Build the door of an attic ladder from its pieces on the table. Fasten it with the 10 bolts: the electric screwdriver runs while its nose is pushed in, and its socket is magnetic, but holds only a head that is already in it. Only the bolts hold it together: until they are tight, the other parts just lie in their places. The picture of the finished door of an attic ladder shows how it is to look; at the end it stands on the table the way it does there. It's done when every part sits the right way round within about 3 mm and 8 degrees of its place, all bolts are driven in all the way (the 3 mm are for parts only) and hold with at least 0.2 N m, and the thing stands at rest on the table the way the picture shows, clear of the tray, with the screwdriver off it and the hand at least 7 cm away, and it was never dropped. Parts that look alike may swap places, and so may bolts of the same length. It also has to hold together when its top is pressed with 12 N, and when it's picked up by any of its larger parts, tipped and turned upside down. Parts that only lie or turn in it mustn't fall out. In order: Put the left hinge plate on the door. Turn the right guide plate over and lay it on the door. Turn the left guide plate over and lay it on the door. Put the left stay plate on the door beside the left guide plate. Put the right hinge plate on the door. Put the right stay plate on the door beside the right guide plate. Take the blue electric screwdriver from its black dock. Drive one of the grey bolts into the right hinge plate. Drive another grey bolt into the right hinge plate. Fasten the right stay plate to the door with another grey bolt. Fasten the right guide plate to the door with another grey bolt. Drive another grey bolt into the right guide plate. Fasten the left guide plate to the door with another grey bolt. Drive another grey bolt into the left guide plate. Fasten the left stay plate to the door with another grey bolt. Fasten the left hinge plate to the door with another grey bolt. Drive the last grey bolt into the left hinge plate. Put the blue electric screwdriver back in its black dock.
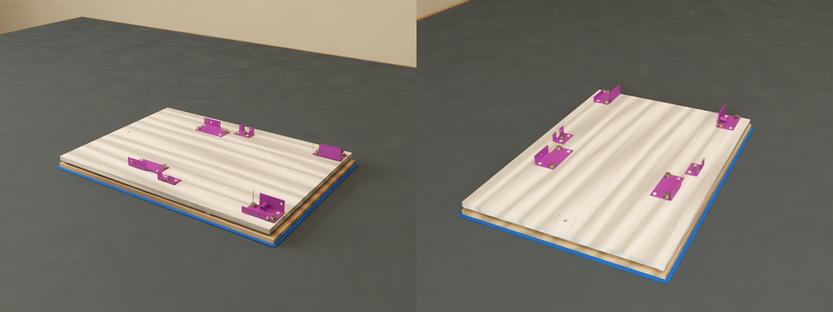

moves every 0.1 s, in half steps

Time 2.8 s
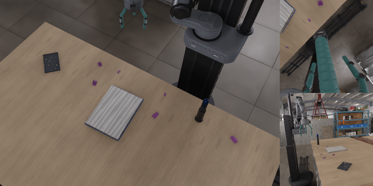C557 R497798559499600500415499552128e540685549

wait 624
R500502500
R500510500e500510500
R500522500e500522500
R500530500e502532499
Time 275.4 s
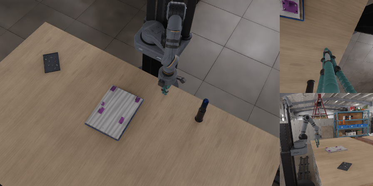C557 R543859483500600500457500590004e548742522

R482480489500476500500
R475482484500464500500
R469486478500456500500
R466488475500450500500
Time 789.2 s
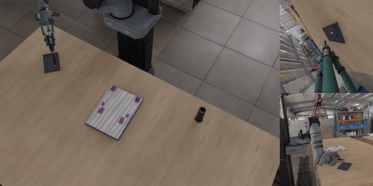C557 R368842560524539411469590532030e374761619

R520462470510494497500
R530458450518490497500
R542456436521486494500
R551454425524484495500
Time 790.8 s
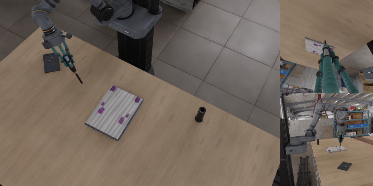C557 R412812495534590472453542578030e427722552

R566488418519500516500
R569492419518502514500
R569494421516502515500
R569498421515502514500
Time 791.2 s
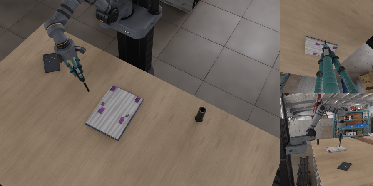C557 R426811479524596485450526583030e440724538

R571500422512504513500
R575504427509504516500
R577506430506504515500
R580506430505506514500
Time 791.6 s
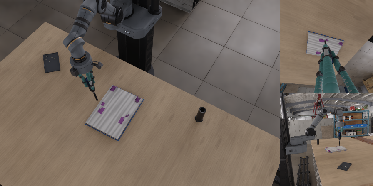C557 R444812461511599494451511586030e452730523

R579508431505506514500
R575508434504504512500
R569508439502504513500
R553506451502504509500
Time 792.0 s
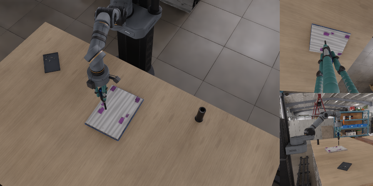C557 R460814447501600498453502588030e465740509

R536504465502502506500
R519502478500500503500
R508500491
hold
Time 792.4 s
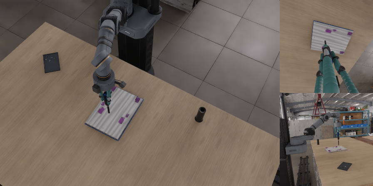C557 R464815443499600498454501589030e469747503

R500496503500500500500
R500498500
hold
hold
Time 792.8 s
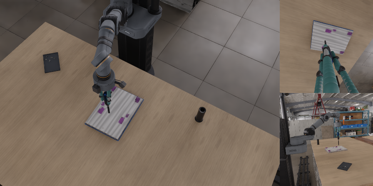C557 R464815443499600499454501589030e469747503

hold
hold
B500506500
R498498501501500502500 B500519500
B500533500
